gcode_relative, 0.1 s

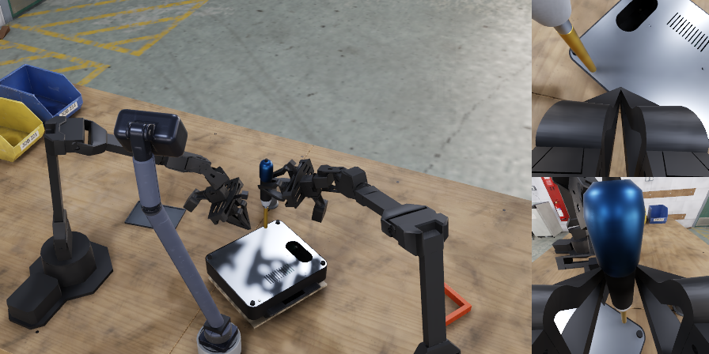R 337 38 228, -9 94 -32, 100 9 0, 29. L 290 72 112, 7 -51 -86, -99 -17 2, 0. Camera -810 -521 1282, 70 34 -63, 42 -91 -2

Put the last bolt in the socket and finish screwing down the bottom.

T1 G91 G1 X0.0 Y0.8 Z-0.2 A-0.3 B0.0 C0.1 S24.3
